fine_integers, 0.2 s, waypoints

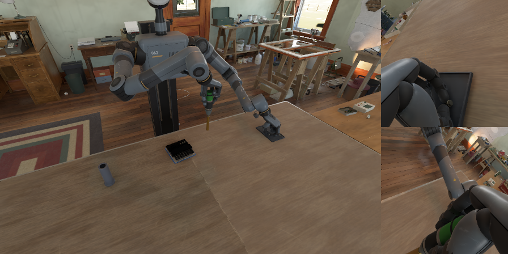R 507 81 296, 0 0 -100, -38 93 0, 26, tips 17 17 124, 25 58 125, 6 60 124, -14 43 56. L 560 475 2, 0 -1 -100, -74 -68 1, 0, tips 17 -36 107, 25 -55 109, 6 -44 75, -13 -40 67. Base. Camera 1181 -288 722, -74 30 -60, 38 92 -2
50709,8100,29636,-6026,30820,-17,2622,1699,1658,12384,2451,5844,12510,560,6016,12415,-1354,4264,5631,55978,47512,206,28656,-12601,64,0,1701,-3630,10747,2465,-5499,10894,560,-4390,7461,-1307,-3977,6652,0,0,0

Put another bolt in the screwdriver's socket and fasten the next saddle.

50688,8105,29751,-6024,30811,-27,1110,1975,4747,11587,2351,4537,12009,560,4499,11689,-1343,4267,5625,55991,47521,483,28650,-12604,60,10,1701,-3880,10740,2365,-4999,10893,560,-4393,7412,-1324,-4026,6603,11,-6,3
